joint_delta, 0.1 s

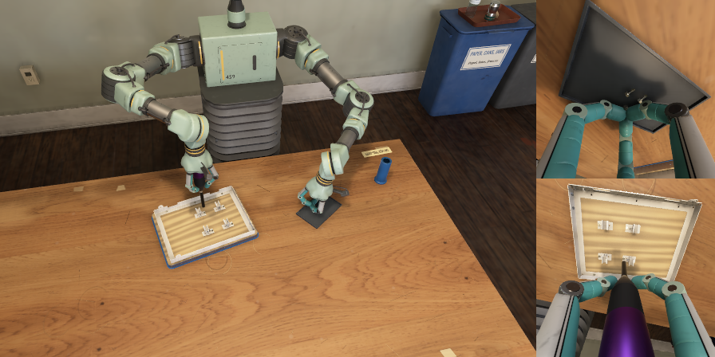R joints 108 36 -111 93 -107 96 -55, 538 -211 168, 1 -2 -100, -19 -98 2, 24, tips 0 -22 145, 17 8 144, -17 8 144. L joints 74 31 -84 73 -120 94 20, 566 172 2, -8 -19 -98, 98 14 -11, 0, tips 0 9 130, 7 -4 130, -7 -4 130. Torso joints 301. Base. Camera 1464 -190 1165, -67 15 -73, 20 98 2

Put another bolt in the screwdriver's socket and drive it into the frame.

R501500500501500501500485t502525486i469479472m523487484 L506502500507501506503499t500499500i498501499m502501500 B500500500
